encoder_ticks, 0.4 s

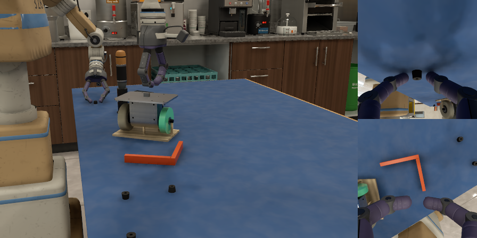R joints 116 35 -123 114 -65 12 -65, 362 -266 957, -1 0 -100, -64 -77 1, 15, tips 0 -16 130, 0 16 131. L joints 69 63 -123 62 -39 54 -92, 264 438 776, -11 -65 -75, 99 -17 0, 25, tips 0 21 146, 0 -21 147. Torso joints 529. Base. Camera 167 -1175 1139, 26 93 -27, 96 -27 0
3372,2442,648,3345,1303,2185,1314,15,0,-16,130,0,16,131,2834,2768,643,2754,1607,2665,996,25,0,21,146,0,-21,147,529,0,0,2048

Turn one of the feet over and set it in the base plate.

3372,2442,647,3343,1303,2185,1313,15,0,-15,130,0,15,130,2953,2870,699,3220,1485,2013,1218,26,0,21,146,0,-21,147,529,0,0,2048
